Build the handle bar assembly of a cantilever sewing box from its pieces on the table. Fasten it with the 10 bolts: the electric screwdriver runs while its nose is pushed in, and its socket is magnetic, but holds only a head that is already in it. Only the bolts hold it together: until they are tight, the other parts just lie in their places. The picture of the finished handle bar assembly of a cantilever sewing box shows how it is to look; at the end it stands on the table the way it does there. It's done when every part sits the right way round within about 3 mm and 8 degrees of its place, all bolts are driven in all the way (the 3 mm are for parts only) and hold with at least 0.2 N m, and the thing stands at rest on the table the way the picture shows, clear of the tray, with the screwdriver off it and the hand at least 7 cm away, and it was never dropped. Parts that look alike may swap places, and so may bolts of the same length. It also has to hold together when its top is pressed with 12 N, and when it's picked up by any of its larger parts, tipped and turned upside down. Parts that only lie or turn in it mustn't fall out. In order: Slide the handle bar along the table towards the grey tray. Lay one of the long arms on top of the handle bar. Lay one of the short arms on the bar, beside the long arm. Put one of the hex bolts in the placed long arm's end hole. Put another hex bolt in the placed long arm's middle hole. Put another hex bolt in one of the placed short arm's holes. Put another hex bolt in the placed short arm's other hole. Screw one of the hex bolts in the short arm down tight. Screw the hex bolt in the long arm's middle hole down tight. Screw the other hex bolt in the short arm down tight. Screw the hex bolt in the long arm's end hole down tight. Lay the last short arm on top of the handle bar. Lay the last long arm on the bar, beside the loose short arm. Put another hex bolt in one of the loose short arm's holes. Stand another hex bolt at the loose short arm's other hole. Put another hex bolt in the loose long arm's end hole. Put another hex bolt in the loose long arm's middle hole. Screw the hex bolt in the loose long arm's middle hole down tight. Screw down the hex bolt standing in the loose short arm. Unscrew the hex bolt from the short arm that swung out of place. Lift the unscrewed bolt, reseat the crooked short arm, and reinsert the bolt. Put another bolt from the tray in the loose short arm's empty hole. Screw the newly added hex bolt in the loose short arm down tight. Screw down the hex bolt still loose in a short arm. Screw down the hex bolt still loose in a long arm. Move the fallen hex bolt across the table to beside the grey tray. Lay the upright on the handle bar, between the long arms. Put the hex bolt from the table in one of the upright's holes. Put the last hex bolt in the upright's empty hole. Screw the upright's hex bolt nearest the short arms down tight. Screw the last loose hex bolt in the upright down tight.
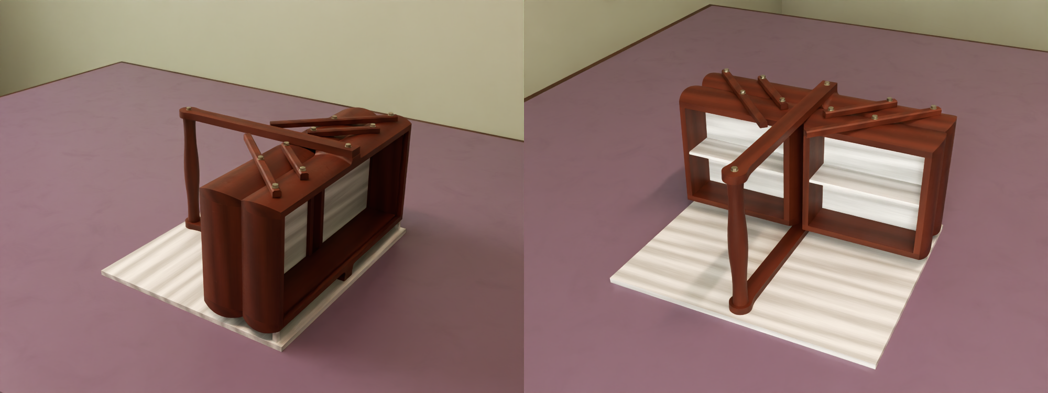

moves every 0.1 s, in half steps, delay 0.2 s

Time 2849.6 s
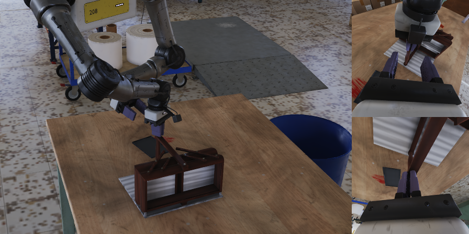C527 R490748695499600498442497419005e448667635 L474734709575537445441500419054e501705789

hold
hold
hold
hold
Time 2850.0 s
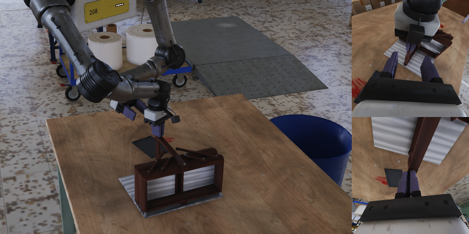C527 R490748695499600498439498420004e447667635 L474734709575537445441500419054e501705789

hold
R487532497 L504504495
R487534497 L511508488
R486536498 L520510483
